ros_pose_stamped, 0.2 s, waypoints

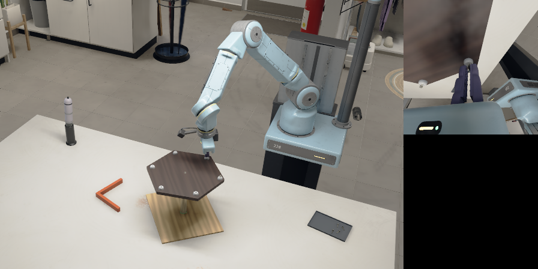R 485 -265 228, -10 5 -99, -87 -48 7, 6. Base. Camera 1855 178 1266, -79 -27 -56, -36 93 6
pose: {position: {x: 0.4846, y: -0.2648, z: 0.2275}, orientation: {x: 0.858, y: -0.510, z: -0.057, w: 0.006}}
gripper: {position: 0.0059}
base: {forward: 0.0000, left: 0.0000, turn_left: 0.000}

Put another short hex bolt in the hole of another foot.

pose: {position: {x: 0.4880, y: -0.2689, z: 0.2245}, orientation: {x: 0.848, y: -0.499, z: -0.171, w: -0.053}}
gripper: {position: 0.0000}
base: {forward: 0.0001, left: 0.0005, turn_left: -0.001}
